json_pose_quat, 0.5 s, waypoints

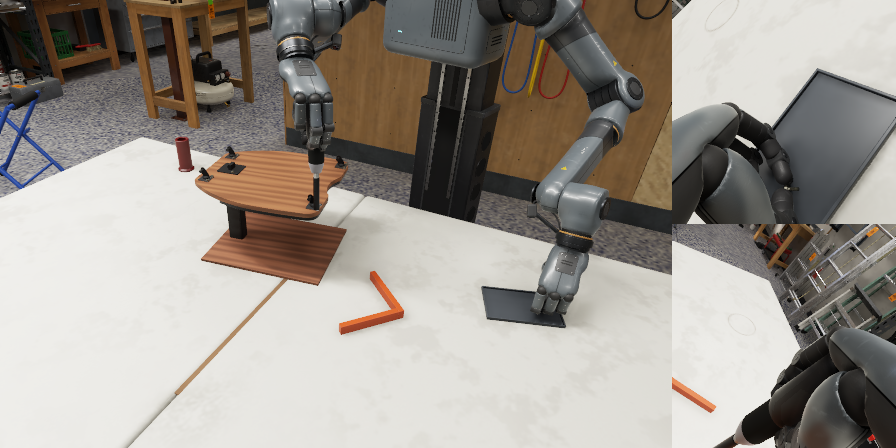R 637 105 1087, 9 7 -99, 48 87 11, 15, tips 7 32 121, 25 66 124, 6 61 123, -14 43 57. L 377 490 763, -16 -5 -99, -96 -24 17, 0, tips 17 -35 108, 25 -53 108, 6 -44 68, -13 -42 61. Base. Camera 1198 638 1406, -64 -55 -54, -66 75 2
{"right": {"position": [0.637, 0.105, 1.087], "rotation": [0.037, 0.251, 0.966, 0.046], "gripper": 0.015, "thumb": [0.007, 0.032, 0.121], "index": [0.025, 0.066, 0.124], "middle": [0.006, 0.061, 0.123], "ring": [-0.014, 0.043, 0.057]}, "left": {"position": [0.377, 0.490, 0.763], "rotation": [0.069, 0.785, -0.614, -0.050], "gripper": 0.000, "thumb": [0.017, -0.035, 0.108], "index": [0.025, -0.053, 0.108], "middle": [0.006, -0.044, 0.068], "ring": [-0.013, -0.042, 0.061]}, "base": [0.000, 0.000, 0.000]}

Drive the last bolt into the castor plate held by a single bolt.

{"right": {"position": [0.636, 0.105, 1.083], "rotation": [0.032, 0.254, 0.966, 0.045], "gripper": 0.000, "thumb": [0.021, 0.065, 0.107], "index": [0.024, 0.052, 0.119], "middle": [0.006, 0.047, 0.116], "ring": [-0.013, 0.043, 0.057]}, "left": {"position": [0.378, 0.491, 0.762], "rotation": [0.070, 0.785, -0.614, -0.051], "gripper": 0.004, "thumb": [0.017, -0.032, 0.108], "index": [0.025, -0.060, 0.109], "ring": [-0.013, -0.041, 0.061]}}
